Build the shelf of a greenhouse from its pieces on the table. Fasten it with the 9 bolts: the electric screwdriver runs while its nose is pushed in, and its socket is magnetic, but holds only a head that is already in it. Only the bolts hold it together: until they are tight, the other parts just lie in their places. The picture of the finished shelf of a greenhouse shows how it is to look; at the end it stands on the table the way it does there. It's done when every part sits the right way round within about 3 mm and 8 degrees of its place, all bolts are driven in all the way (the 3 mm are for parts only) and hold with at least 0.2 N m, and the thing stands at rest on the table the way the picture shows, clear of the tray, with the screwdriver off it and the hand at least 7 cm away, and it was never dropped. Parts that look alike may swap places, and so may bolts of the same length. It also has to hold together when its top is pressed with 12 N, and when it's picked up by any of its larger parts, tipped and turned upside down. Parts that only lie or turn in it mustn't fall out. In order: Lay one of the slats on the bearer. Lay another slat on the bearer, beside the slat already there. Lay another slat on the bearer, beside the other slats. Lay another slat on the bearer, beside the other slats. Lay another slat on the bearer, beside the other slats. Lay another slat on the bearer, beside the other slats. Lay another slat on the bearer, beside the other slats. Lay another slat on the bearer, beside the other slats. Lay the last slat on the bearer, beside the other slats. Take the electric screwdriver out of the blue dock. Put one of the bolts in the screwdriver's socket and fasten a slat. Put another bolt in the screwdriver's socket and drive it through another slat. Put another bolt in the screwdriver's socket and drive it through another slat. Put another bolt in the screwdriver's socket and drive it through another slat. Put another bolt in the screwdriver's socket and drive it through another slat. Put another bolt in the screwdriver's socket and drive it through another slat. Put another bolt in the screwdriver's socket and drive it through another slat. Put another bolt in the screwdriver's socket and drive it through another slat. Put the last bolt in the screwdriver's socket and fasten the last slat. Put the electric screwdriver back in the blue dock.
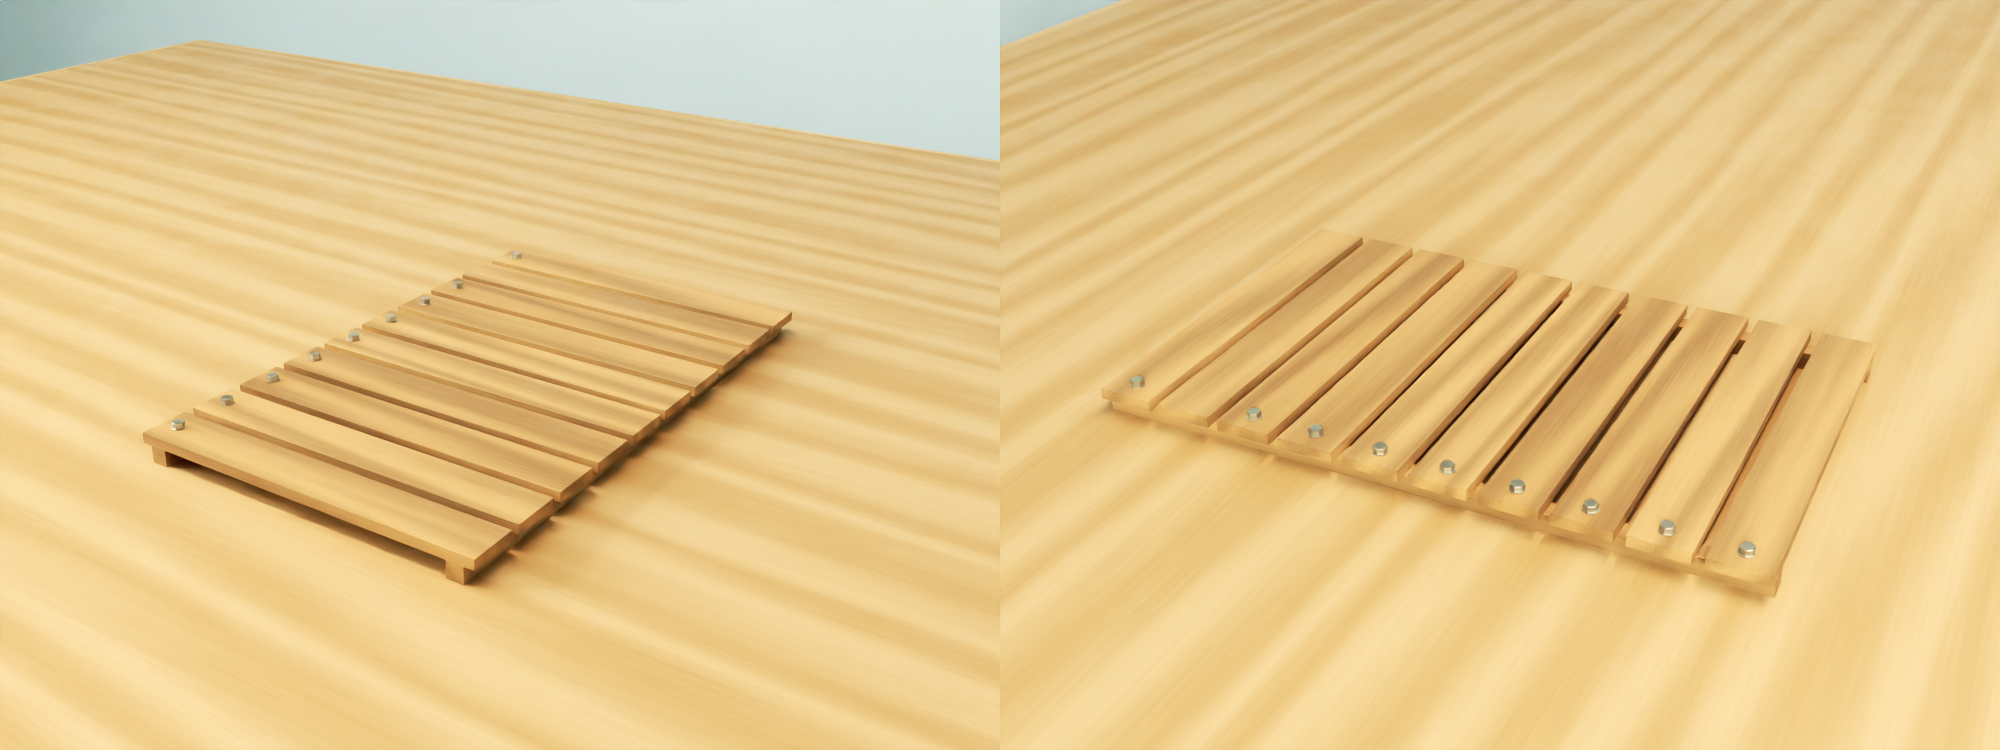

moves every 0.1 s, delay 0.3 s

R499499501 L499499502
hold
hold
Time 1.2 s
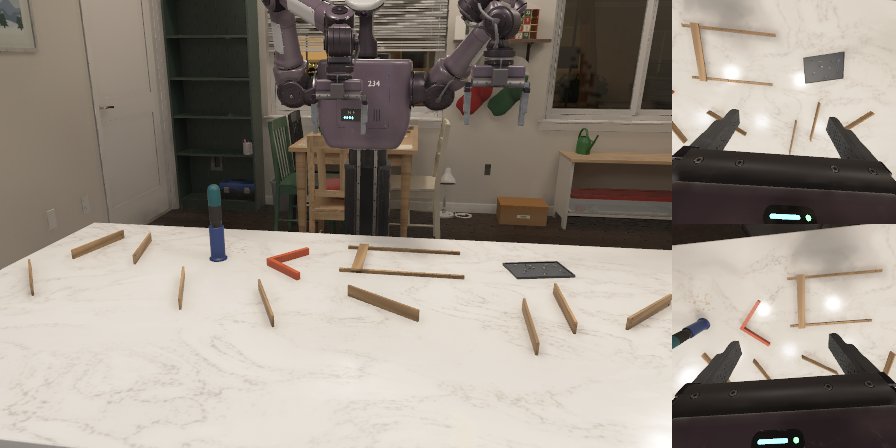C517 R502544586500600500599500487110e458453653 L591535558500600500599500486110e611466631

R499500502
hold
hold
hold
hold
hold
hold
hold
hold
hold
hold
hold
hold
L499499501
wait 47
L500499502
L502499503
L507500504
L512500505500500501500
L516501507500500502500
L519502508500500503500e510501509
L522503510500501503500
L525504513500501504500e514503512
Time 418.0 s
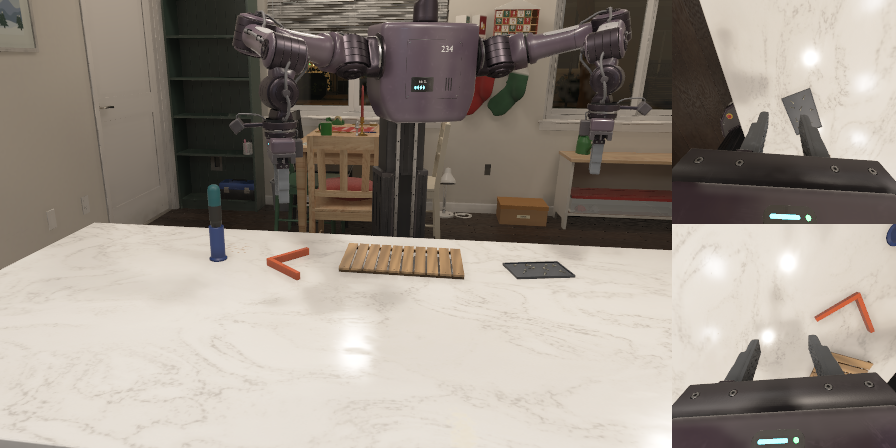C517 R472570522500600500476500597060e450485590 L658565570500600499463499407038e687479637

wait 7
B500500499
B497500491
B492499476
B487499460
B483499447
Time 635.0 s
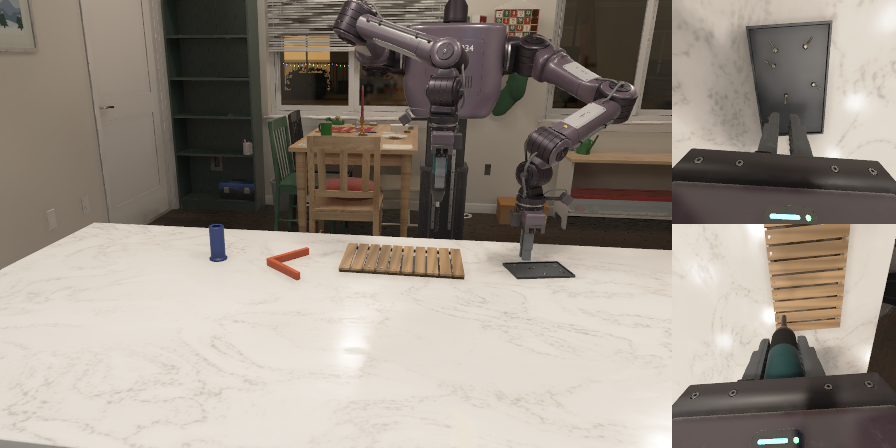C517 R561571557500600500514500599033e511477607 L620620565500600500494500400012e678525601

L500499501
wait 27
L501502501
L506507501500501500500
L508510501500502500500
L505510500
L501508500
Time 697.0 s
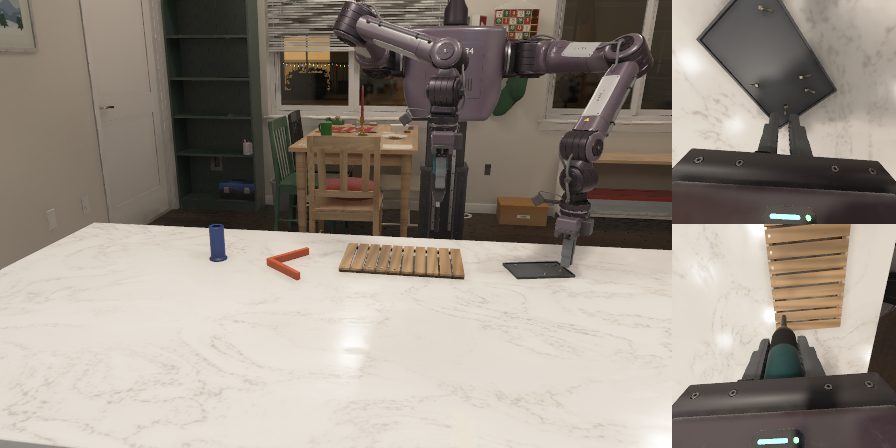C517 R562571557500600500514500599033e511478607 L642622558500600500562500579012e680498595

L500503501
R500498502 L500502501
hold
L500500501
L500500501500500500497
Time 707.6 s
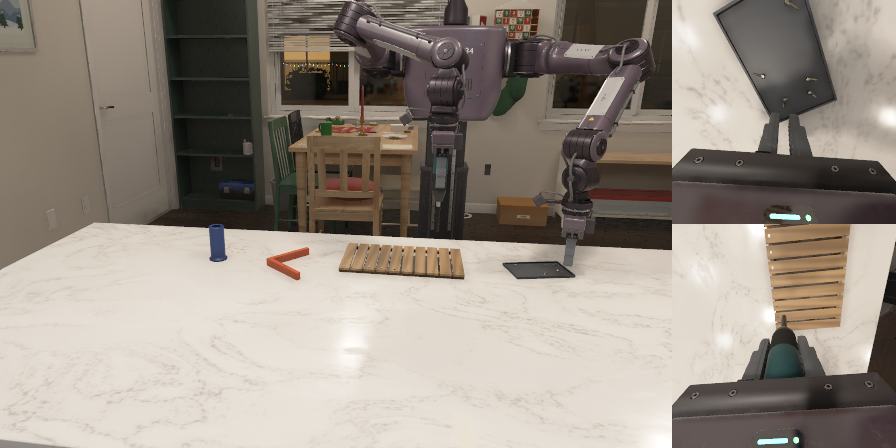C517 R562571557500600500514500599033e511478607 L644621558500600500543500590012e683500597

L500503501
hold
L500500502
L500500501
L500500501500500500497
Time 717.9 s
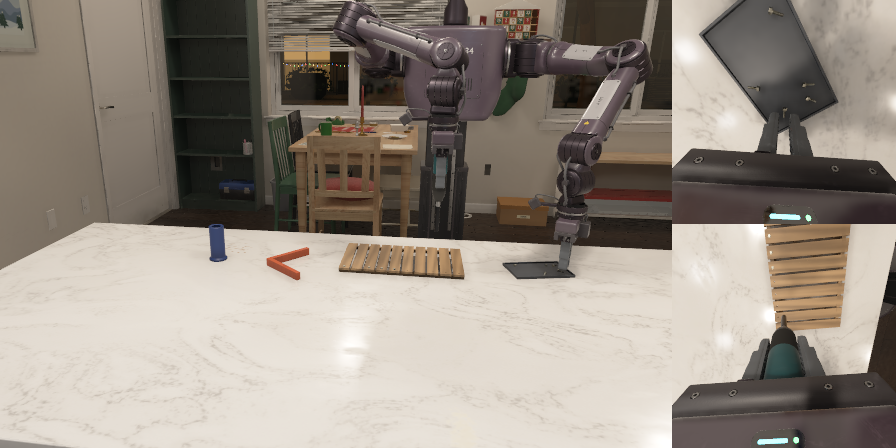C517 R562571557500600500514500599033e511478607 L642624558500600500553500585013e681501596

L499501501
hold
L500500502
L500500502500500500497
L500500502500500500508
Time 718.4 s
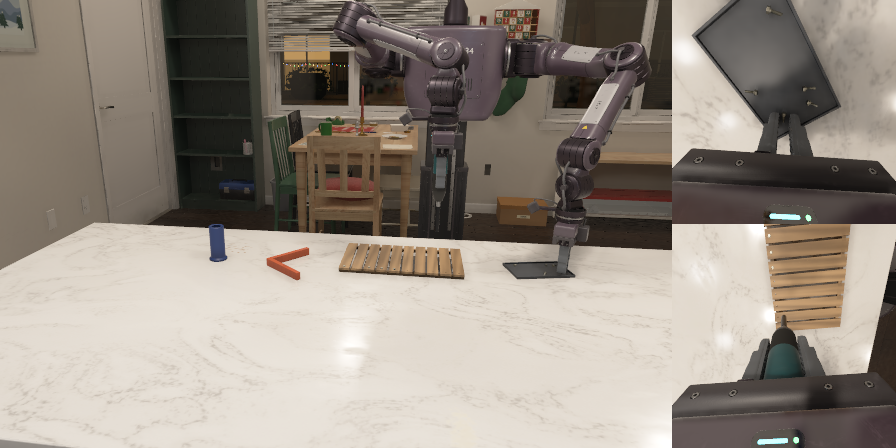C517 R562571557500600500514500599033e511478607 L642626559500600500553500585013e680503596

L499499501
L499499501500500500508
L499499501500500500497
L500499501500500499497
hold
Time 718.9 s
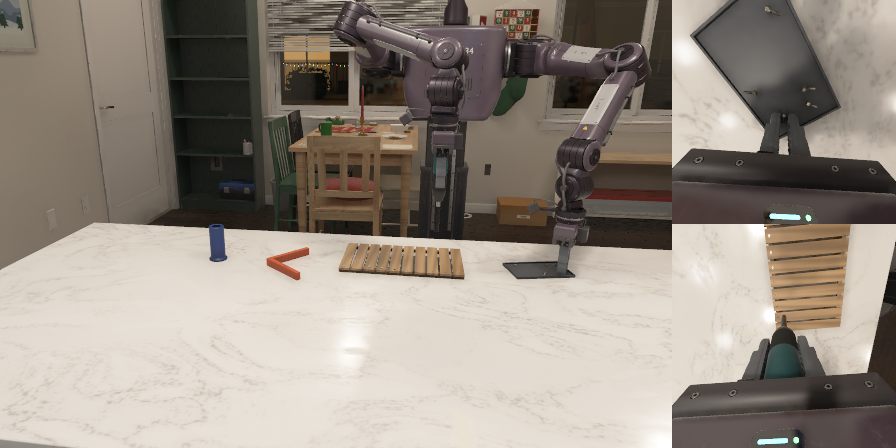C517 R562571557500600500514500599033e511478607 L642626559499600500553500585009e680503596

hold
L499498501499500500497
L498499502499494500500
L498500503500487500500
L497500503500484500508
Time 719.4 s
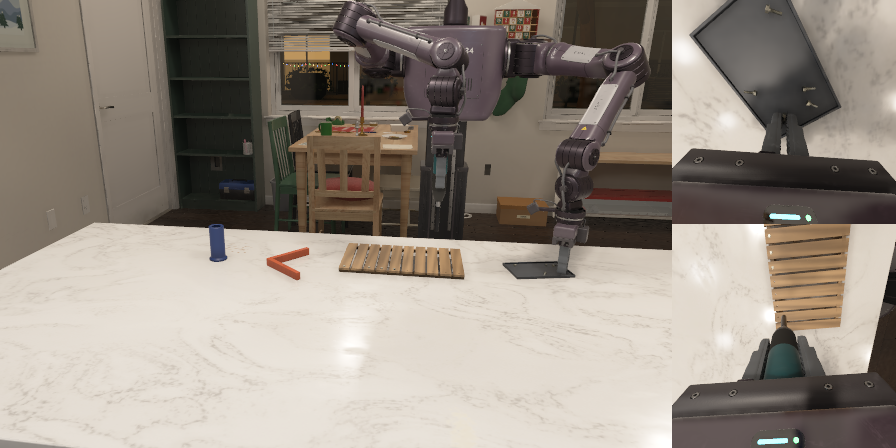C517 R562571557500600500514500599033e511478607 L642626559500600500553499585007e679503596

L497499503500483500514
L497499502500489500504
L499499502500496500500
L501499501500499500497
L504499500
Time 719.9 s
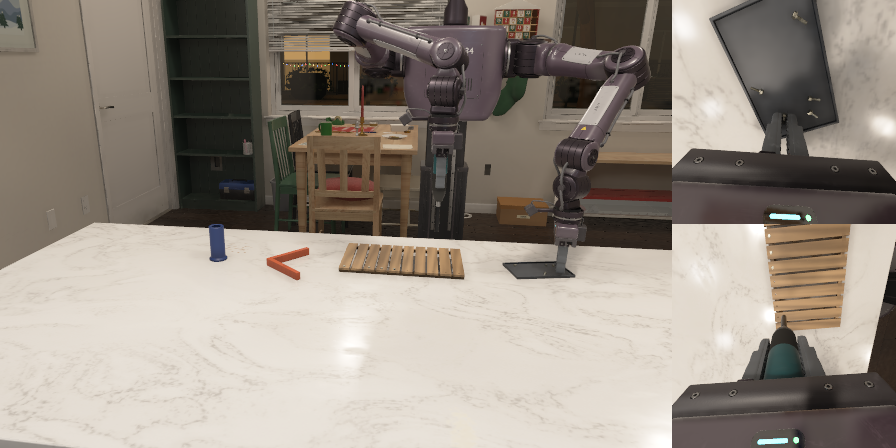C517 R562571557500600500514500599033e511478607 L641626559500600500533500594006e681505596

L504500499
L502500500500500500497
L500500501500500500497
hold
hold
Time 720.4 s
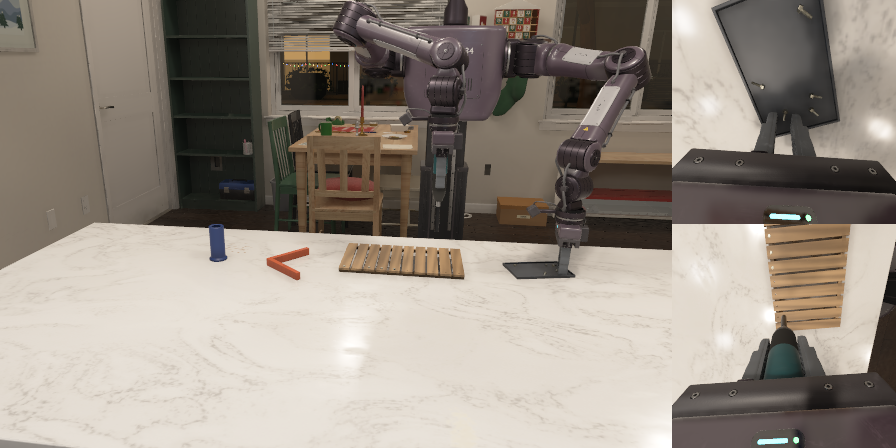C517 R562571557500600500514500599033e511478607 L642626559500600500529500596017e681505597

hold
L500500501500500500497
L499500500500500500497
hold
hold
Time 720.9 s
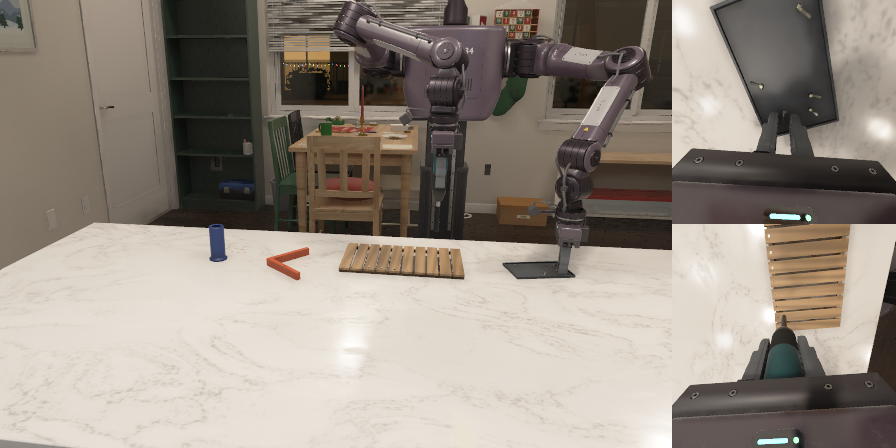C517 R562571557500600500514500599033e511478607 L642627559500600500529500596014e681505597

L500500502500500500497
hold
L499500499499500500497
hold
L499500501500500500497
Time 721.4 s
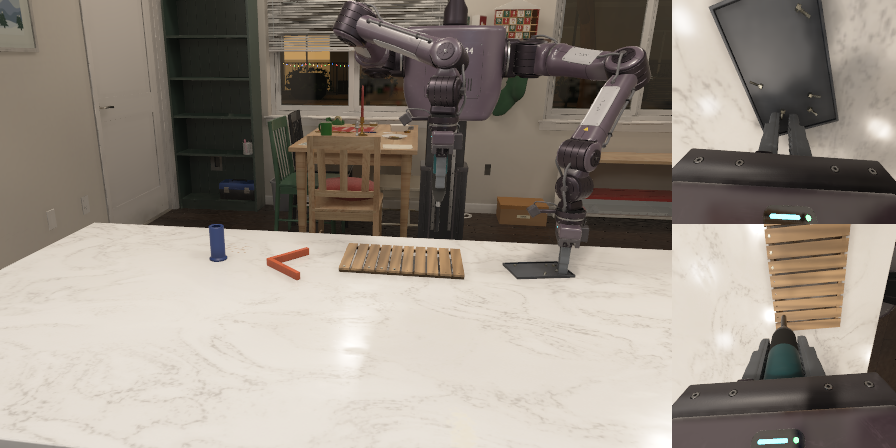C517 R562571557500600500514500599033e511478607 L642627559500600500529500596011e681505597

hold
hold
L500500501
L500500502500500500508
hold
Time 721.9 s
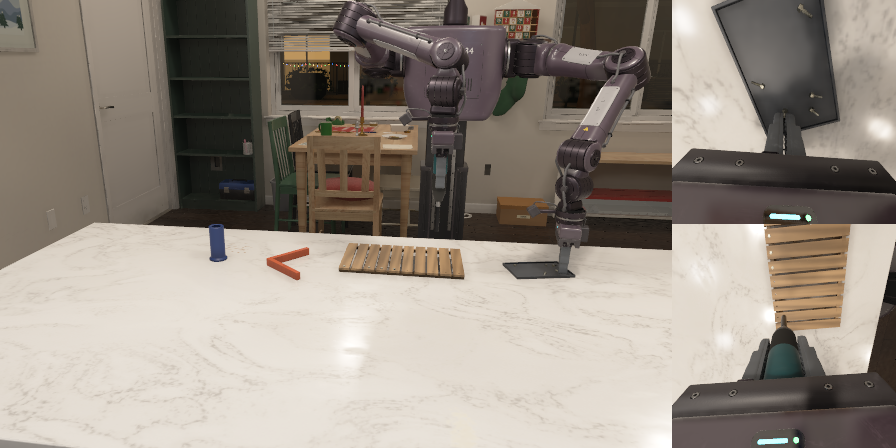C517 R562571557500600500514500599033e511478607 L642627559500600500529500596002e681505597

hold
L500500502500500500490
L500500502500500500508
hold
hold
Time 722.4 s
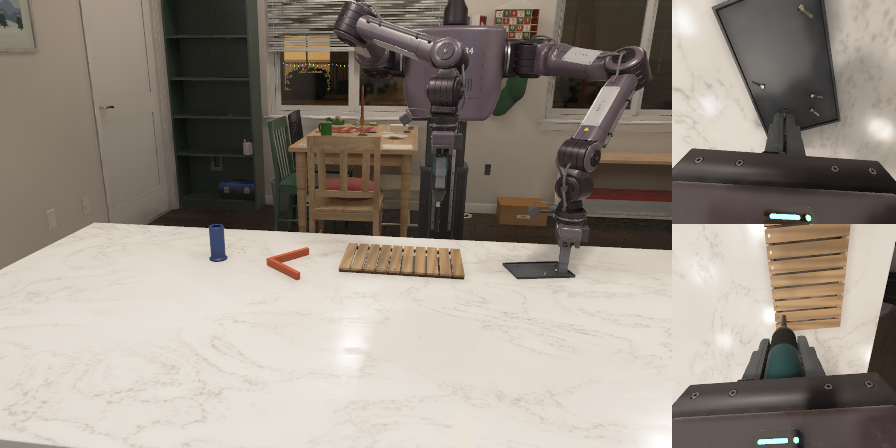C517 R562571557500600500514500599033e511478607 L642627559500600500529500596002e681505597

hold
hold
hold
hold
hold
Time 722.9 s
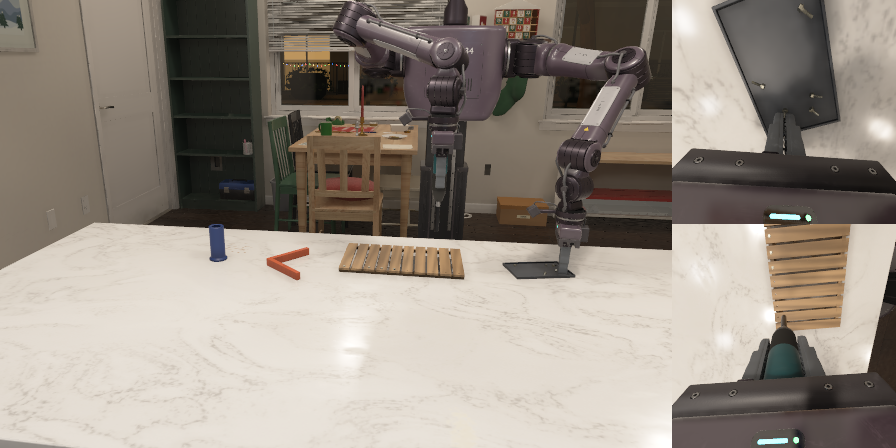C517 R562571557500600500514500599033e511478607 L642627559500600500529500596002e681505597

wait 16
L500500502500500500514
L500500502500500500510
hold
hold
hold
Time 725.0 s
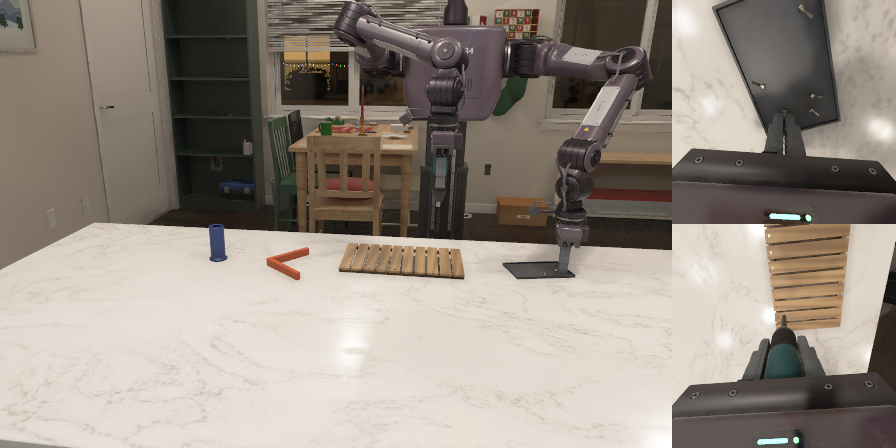C517 R562571557500600500514500599033e511478607 L642627559500600500529500596002e681505597

hold
L500499501
L500497501
L500494501
L502490500
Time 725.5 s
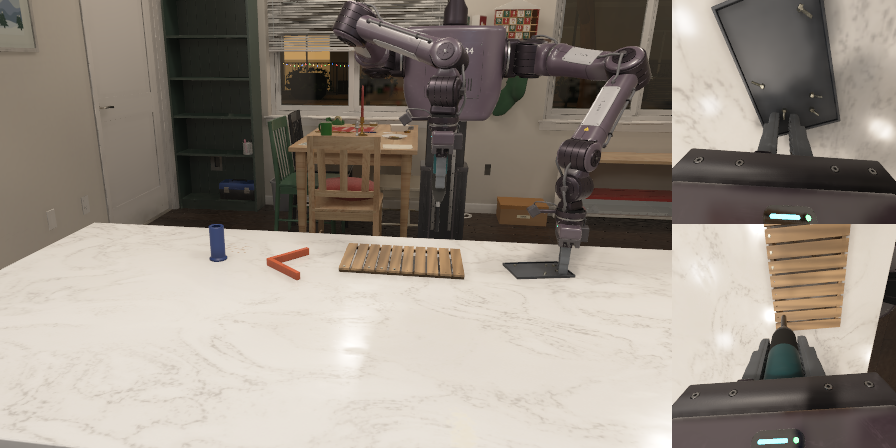C517 R562571557500600500514500599033e511478607 L642627559500600500529500596012e681505597

L505486499
L507485499
L508487498
L506492498
hold
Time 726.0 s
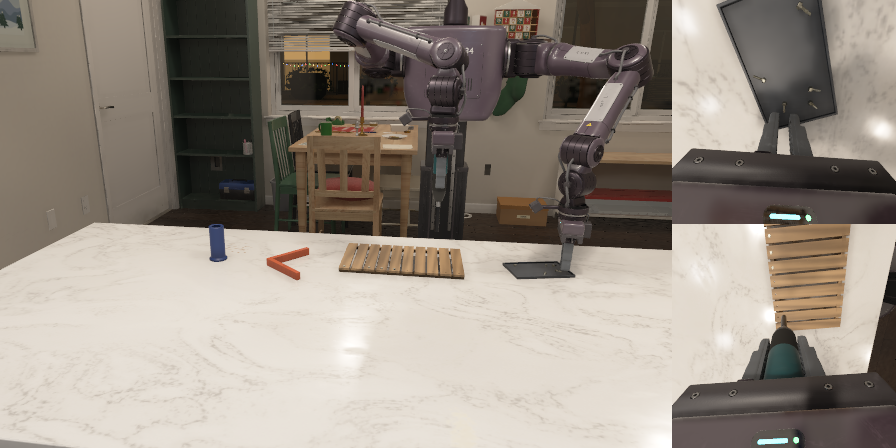C517 R562571557500600500514500599033e511478607 L643623559500600500529500596012e683503598

hold
hold
hold
hold
hold
hold
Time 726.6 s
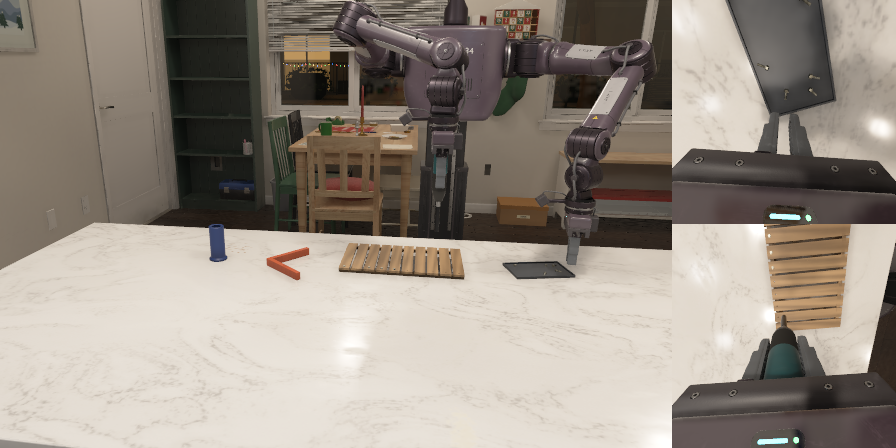C517 R562571557500600500514500599033e511478607 L646620558500600500529500596012e685501599

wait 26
L495501503500496500500
L489506506500489500500
L488509506500489500500
L492510504500494499500
L496509502
L499506501499499500500e498510500
L500503501
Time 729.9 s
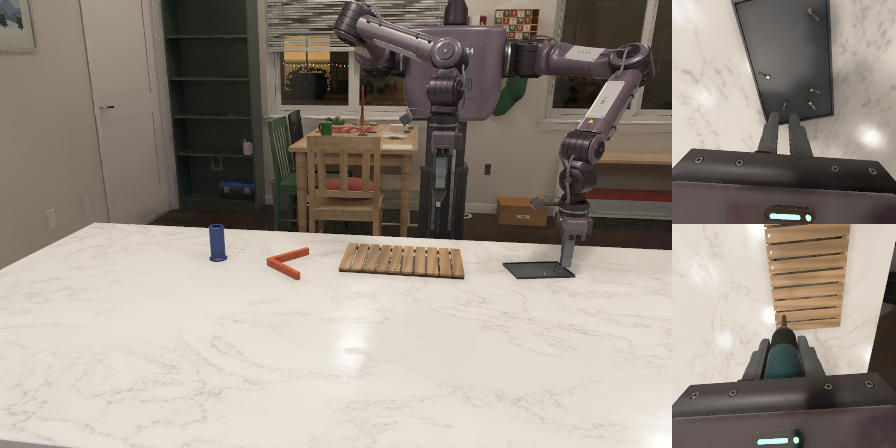C517 R562571557500600500514500599033e511478607 L643622559500600500518500598012e684503598

L501502502
L500501501
L499501501
L499501502
L499501502
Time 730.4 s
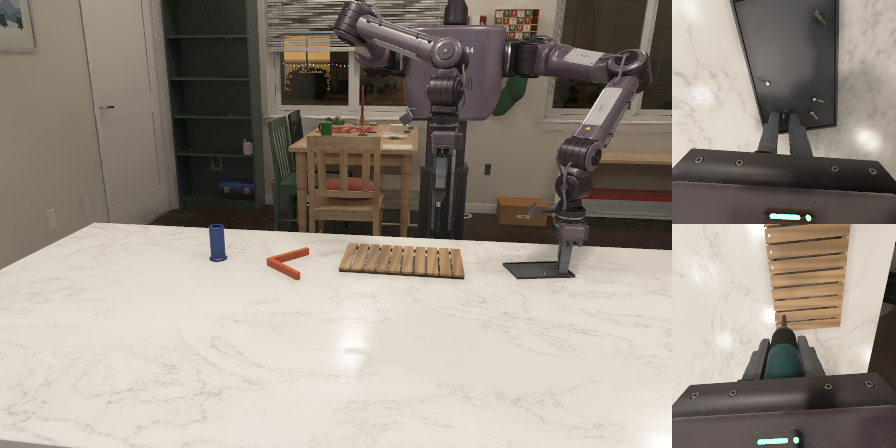C517 R562571557500600500514500599033e511477607 L642626559500600500516500599012e683507598

hold
L499501502500500500497
hold
hold
hold
L499501500500500500497
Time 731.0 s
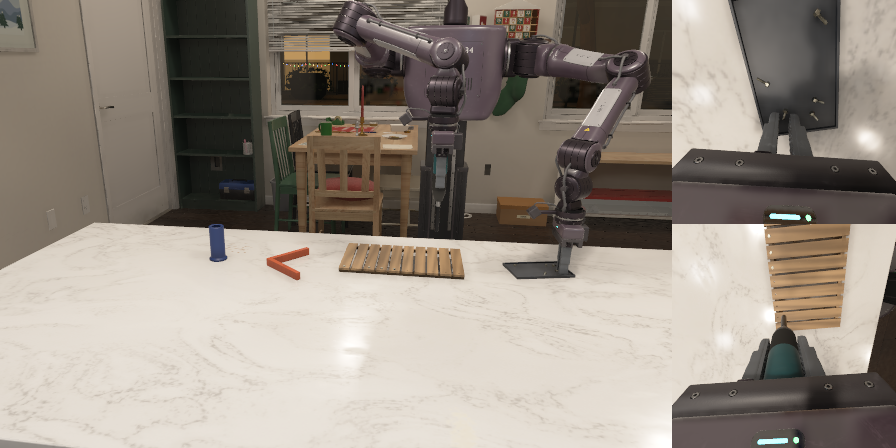C517 R562571557500600500514500599033e511477607 L642627559500600500516500599012e683507598

hold
hold
hold
hold
hold
L499501501500500500497
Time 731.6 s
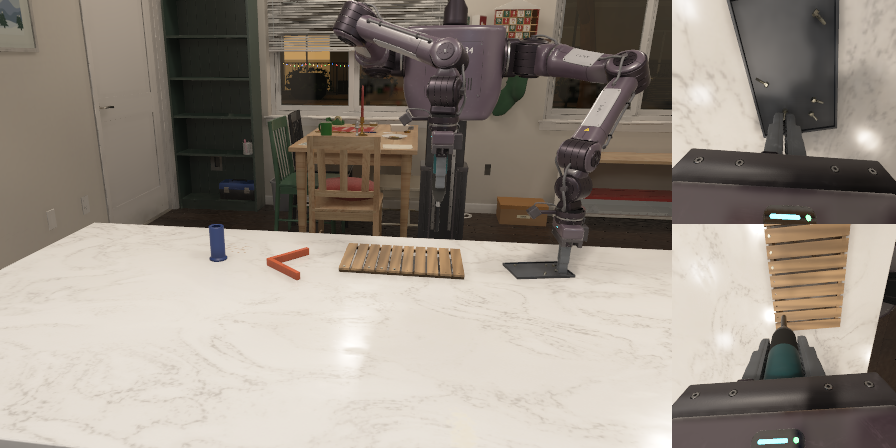C517 R562571557500600500514500599033e511478607 L642627559500600500516500599003e682507598

hold
hold
L499501501499500500508
L499501501500500500508
hold
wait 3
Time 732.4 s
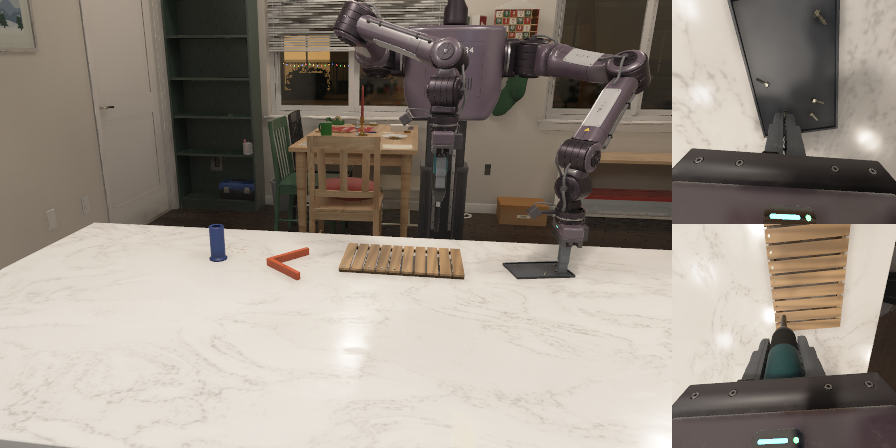C517 R562571557500600500514500599033e511477607 L642627559500600500516500599002e682507598

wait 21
L499500501
L499495501
R499498502 L497488501
L492477502499498500500
L484470503499496500500
L472470504500493501500
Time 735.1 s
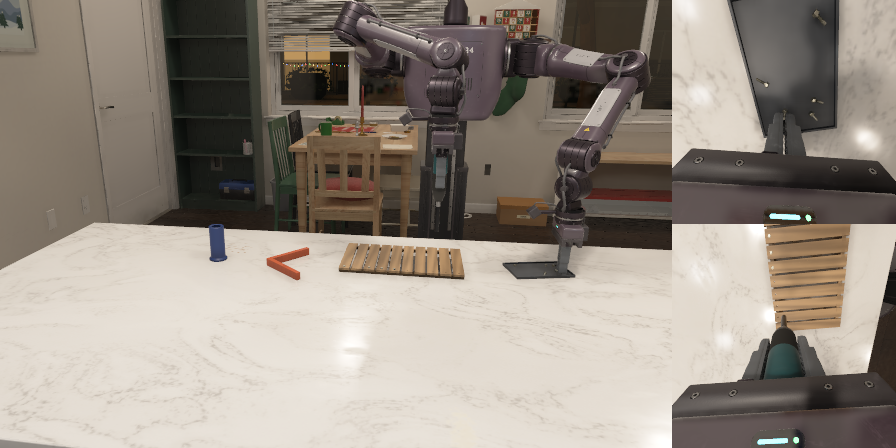C517 R562571557500600500514500599033e511478607 L642626559500600501516499599002e682507598

L462475503501491503500
R498499501 L452484503501489511500
L445492504500488520500
L443496504499488530500
L442495503497488538500
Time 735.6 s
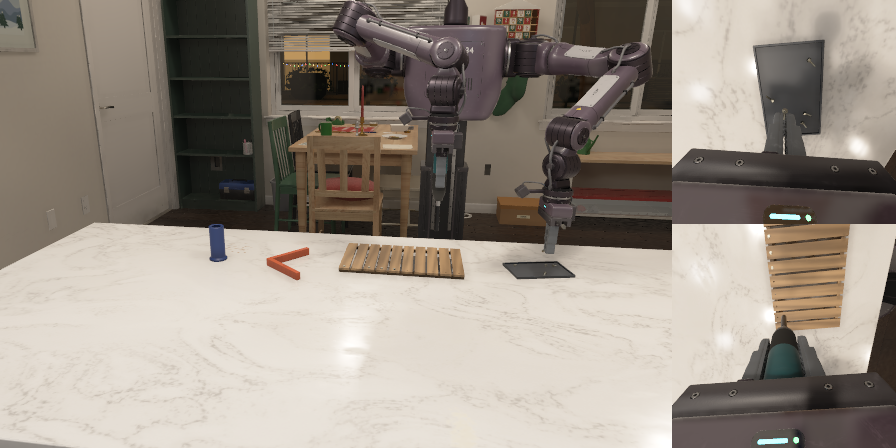C517 R562571557500600500514500599033e511477608 L630613560498600500506500600002e682502597

L442494502495488542500
L442493500493488543500
L442492499491490543500
L444492500490493542500e487548511
L449496501490496538500
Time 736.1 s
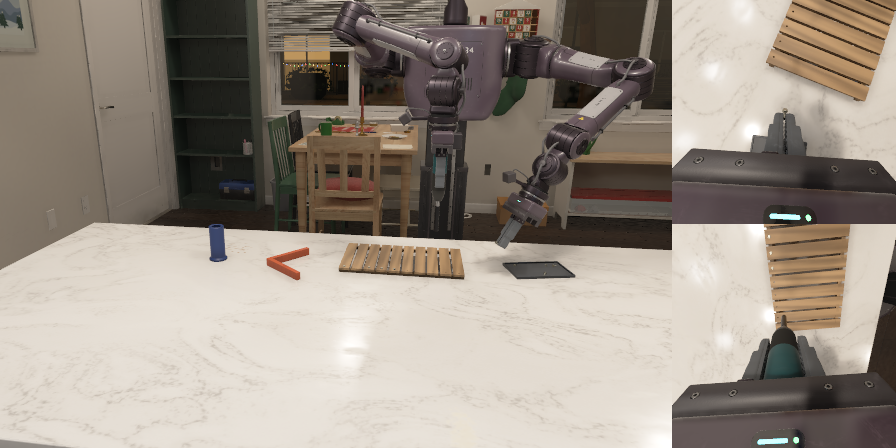C517 R562571557500600500514500599033e511477608 L599610560445583490483500599002e690513605

L455501501491497533500
L464503500493498523500
L472503500495499513500
R500498502 L481502499497500506500
L489502499
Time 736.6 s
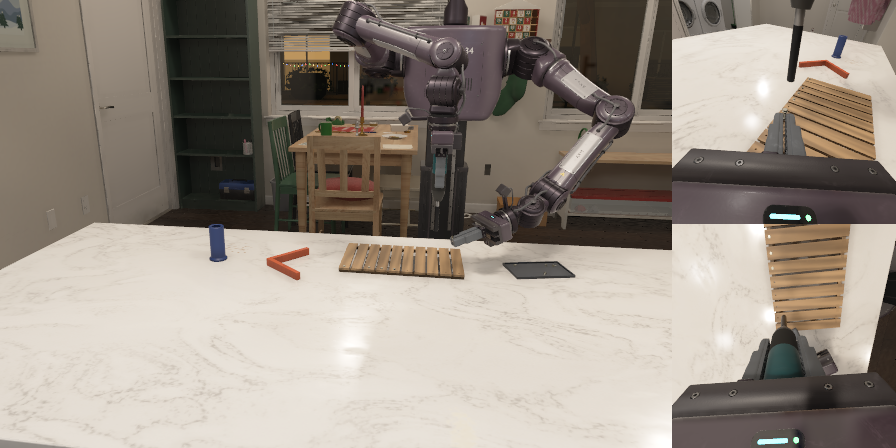C517 R561571557500600500514500599033e511477608 L570607559407523473472499596002e681539611

L495501499
hold
hold
hold
L500499501
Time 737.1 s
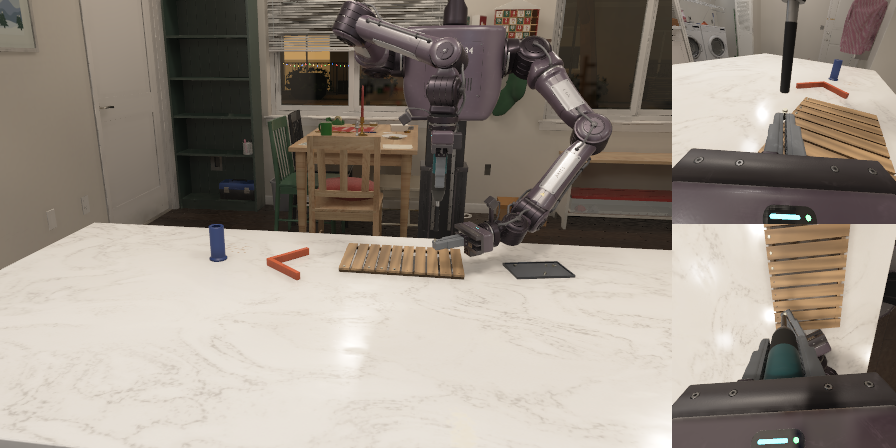C517 R561571557500600500514500599033e511477608 L560609558405510472472500596002e671547612

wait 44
R500501502
R500505503
R499507503
R499506502
R499504502
R499503502
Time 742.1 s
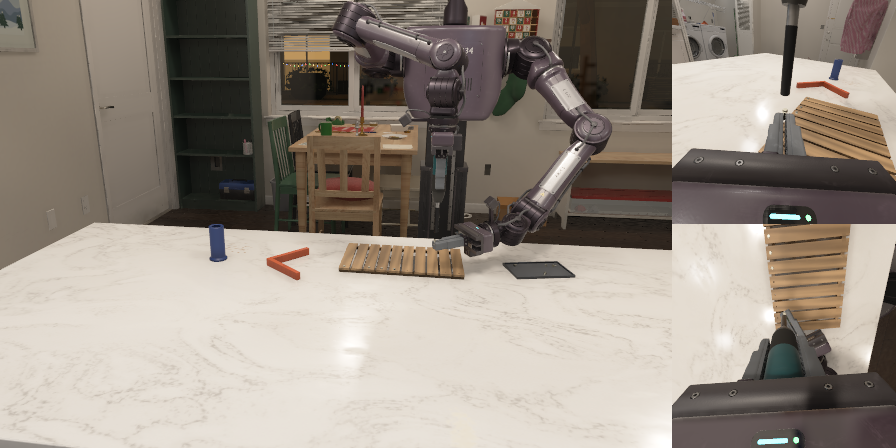C517 R561572557500600500514500599033e511478607 L561609557405511472472500596002e671547612

R499502502 L500498501
R500502501
R500501501
R500500502
R499500502
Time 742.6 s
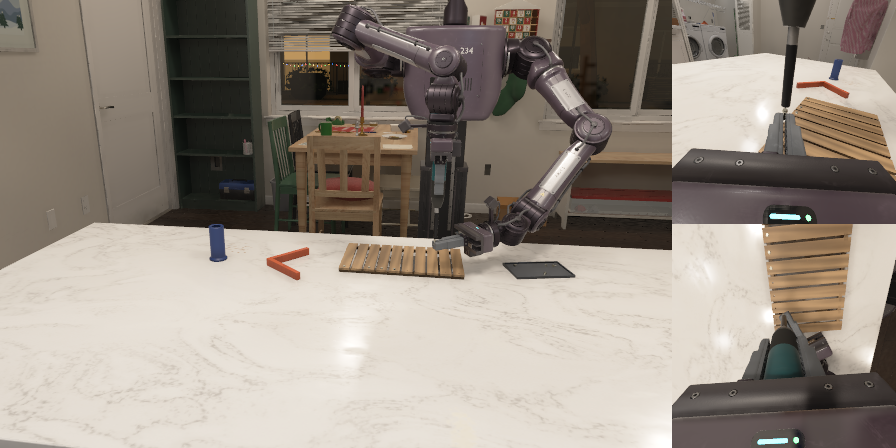C517 R561575558500600500514500599033e511480607 L561609557405511472472500596002e671547612

hold
R500499502
R500500502500500501500
hold
hold
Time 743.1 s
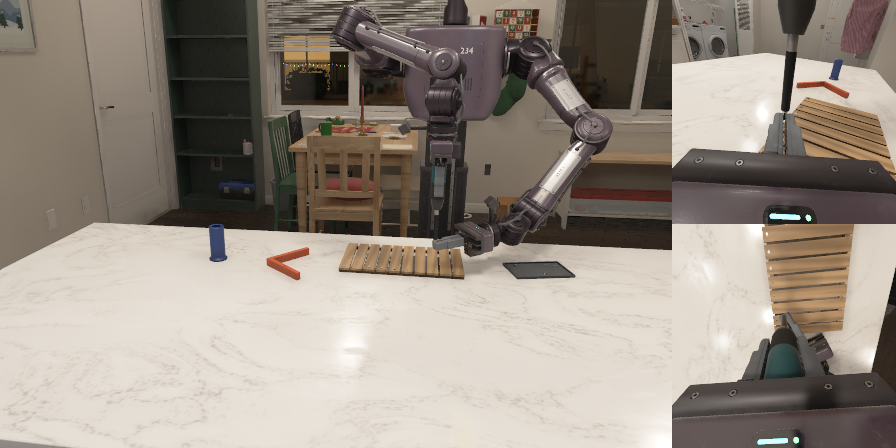C517 R561576557500600500514500599033e511481607 L561609557405511472472500596002e671547612

hold
hold
hold
hold
L500498501500499501500
hold
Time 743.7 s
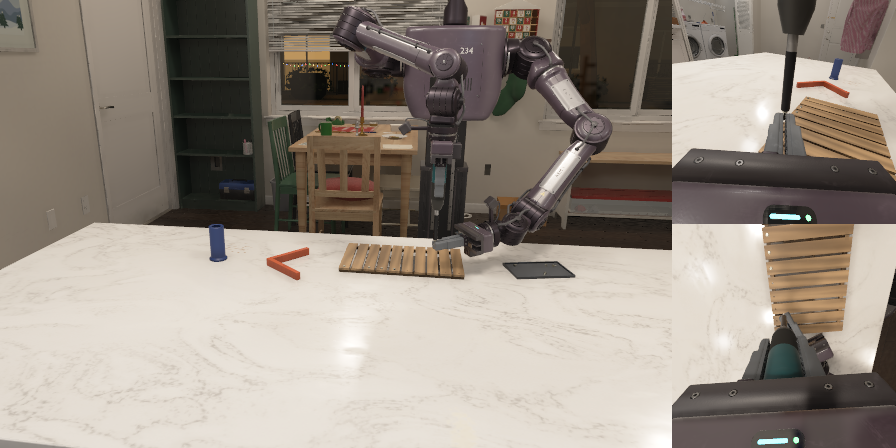C517 R561577558500600500514500599033e511481607 L561609557405511472472500596002e671547612

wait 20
R499500501
R499501502
R499503502
R499504502
R499504502
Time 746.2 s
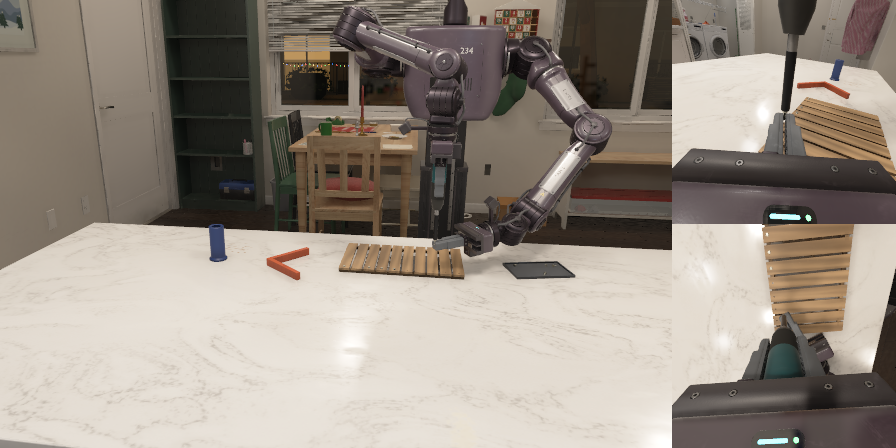C517 R561577557500600500514500599033e511481607 L561609557405511471471500596002e671547612

R499504502
R499505502
R499505502 L500497501499500501508
R499504502
hold
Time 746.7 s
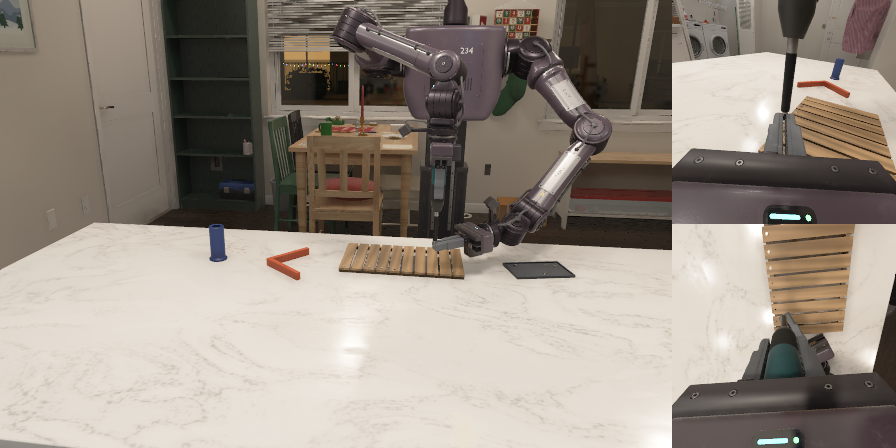C517 R561578558500600500514500599033e511481606 L561609557405511471471500596003e671547612

R500501502
R500499502
R500497502
R500497502
R499498502 L499498501500500500500
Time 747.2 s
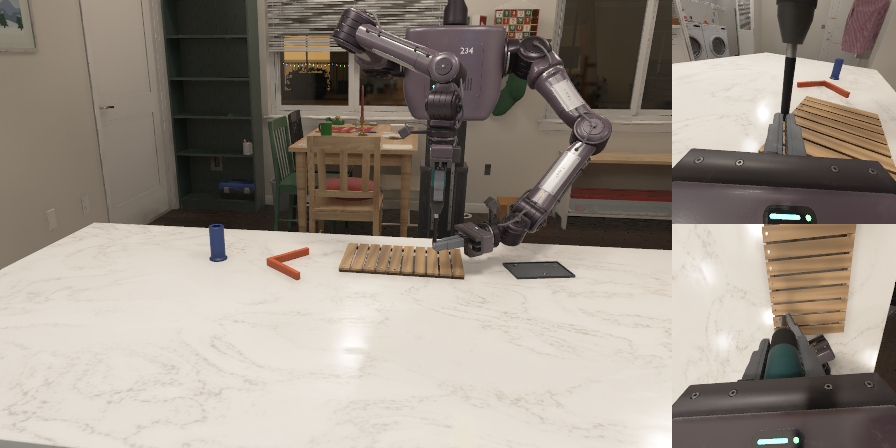C517 R561579558500600500514500599033e511482606 L561609558405511471471500596003e671547612

hold
R500499502
hold
hold
hold
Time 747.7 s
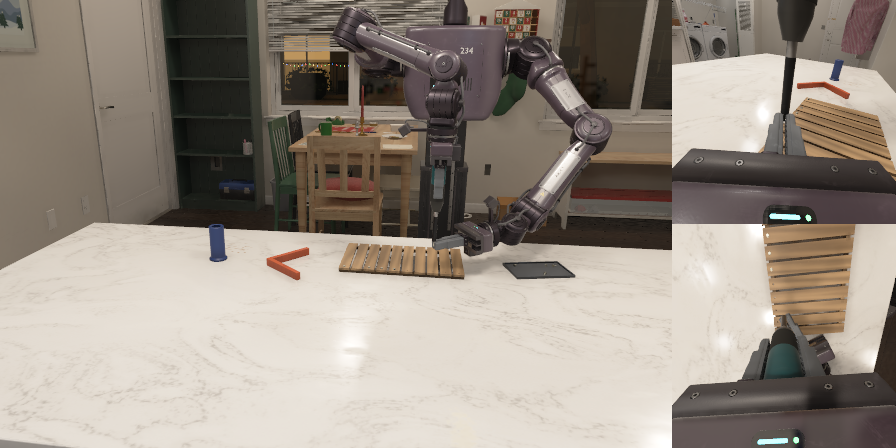C517 R561578558499600499514501599033e511481606 L560609557405511471471500596003e671547612

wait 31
L500499501500500500514
L500499501500500500510
hold
hold
hold
hold
L503499503
R500496501 L510498504
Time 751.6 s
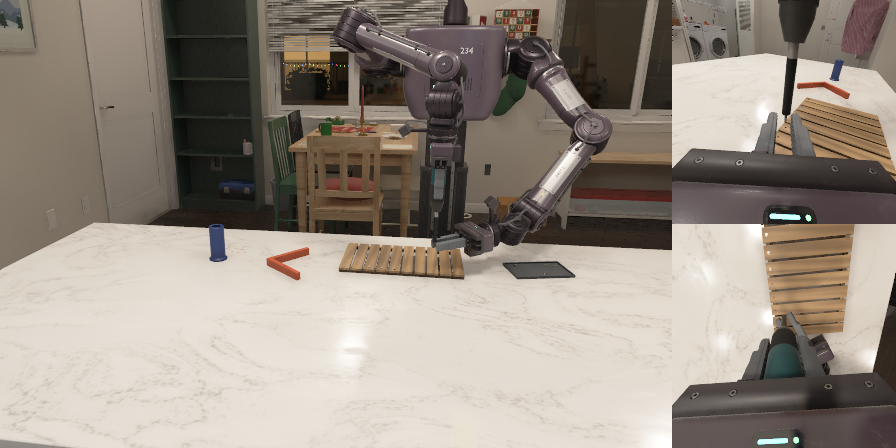C517 R561578558500600500514500599033e511481606 L561609557405510471471500596013e671547612

R500494501 L513499505501500497500
R500492501 L511502505502499492500
R497493501 L503507503504498485500
R493496501 L493513501507497478500
R488502500 L487516499508496474500
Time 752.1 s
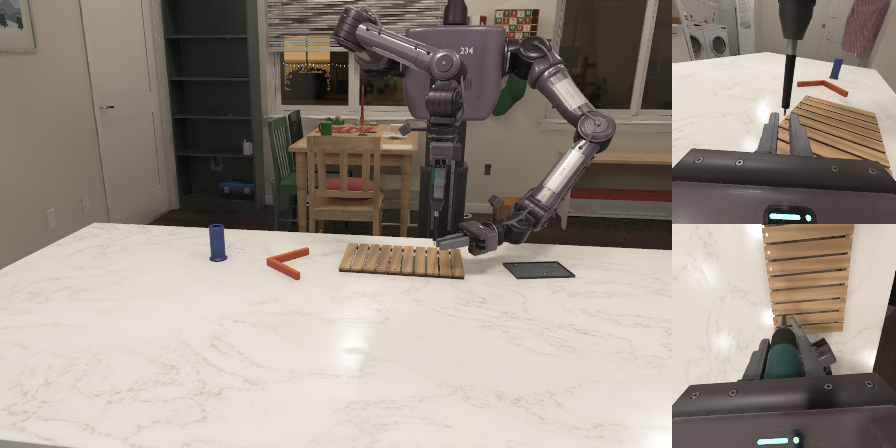C517 R561577558500600500514500599033e511481606 L564609559405513471471500596013e675546612

R483507498 L486517500509496472500
R481510498 L490515500507497477500
R482511499 L494512500504498486500
R482511499 L498511501503499493500
R482509499 L500509502
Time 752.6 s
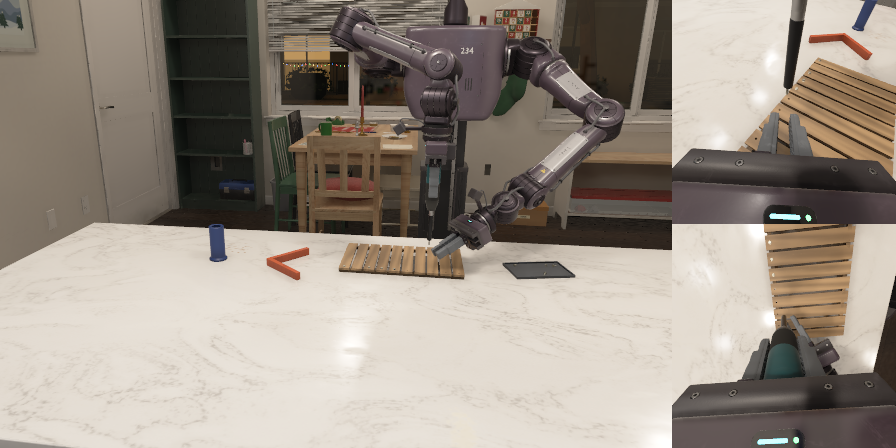C517 R557577557499600500514500599033e509481607 L561616558420552470465500594013e674536604

R484509499 L501507502500500499500
R488510500 L501505502
R493510500e502504498 L500503501
R497507501 L500503501
R500503501 L501504501
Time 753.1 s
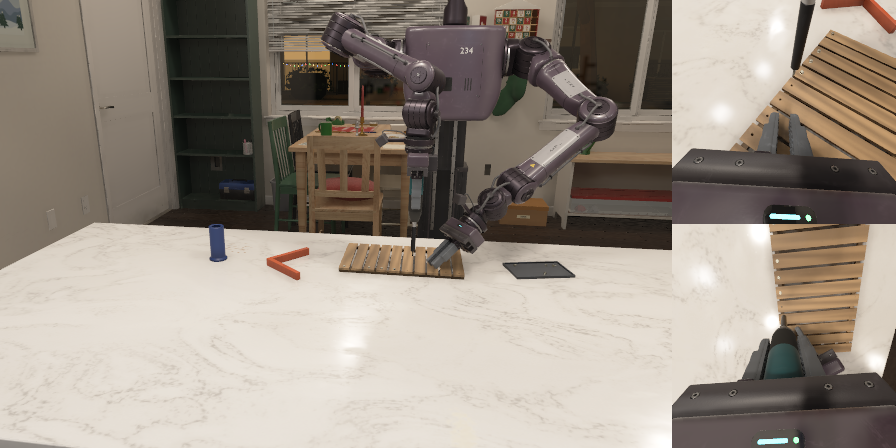C517 R548583555500600500514500599033e504484608 L560622558428564472463500593013e669536602

hold
hold
hold
hold
hold
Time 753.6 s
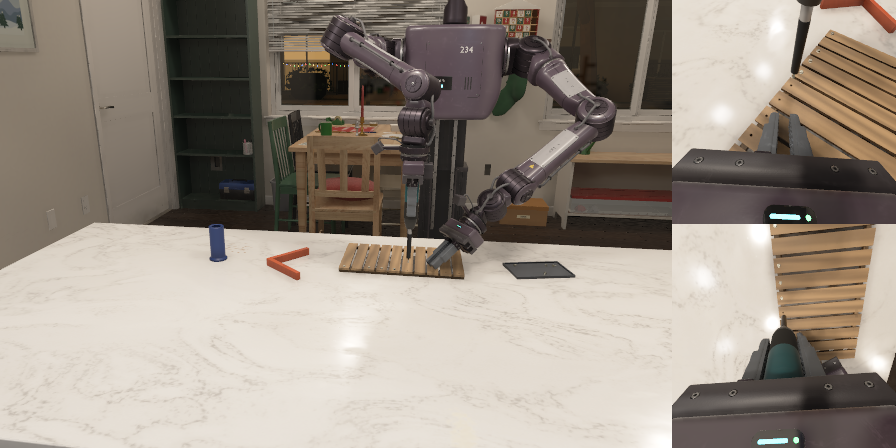C517 R545588555500600500514500599033e504486608 L559622558428563472463500593012e668536602

hold
hold
hold
hold
hold
hold
hold
hold
hold
hold
hold
hold
hold
hold
hold
hold
hold
hold
hold
R500499501
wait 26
R500500501
R499502501
R499505500
R499505500
R499505500
R499503501
R499502501
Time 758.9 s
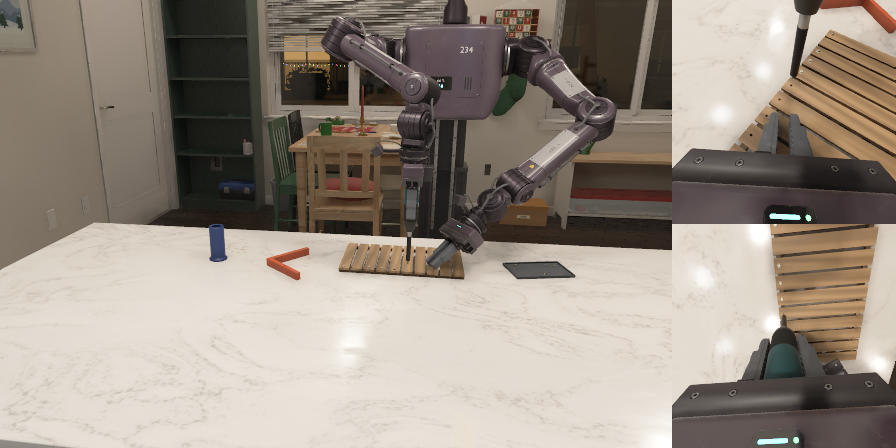C517 R545590555500600500514500599033e504487608 L559622558428563472463500593012e668536602

R500501501
R500501501
R500501501
hold
R500500501
